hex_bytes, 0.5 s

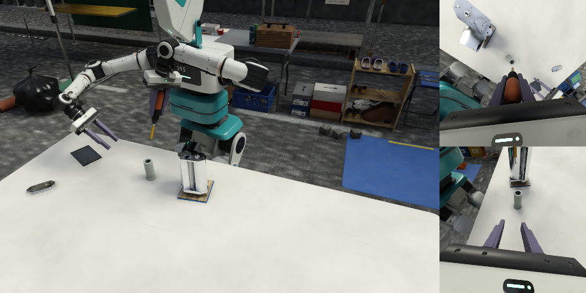R -496 745 1097, 70 69 -19, -38 14 -91, 46. L -257 555 1022, -31 95 3, -82 -25 -51, 29. Base. Camera 887, -1 58 82, 100 2 0

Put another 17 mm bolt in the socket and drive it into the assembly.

5DA7FF5C16196A2BC3A49C257314B5A2297384ED93800800800
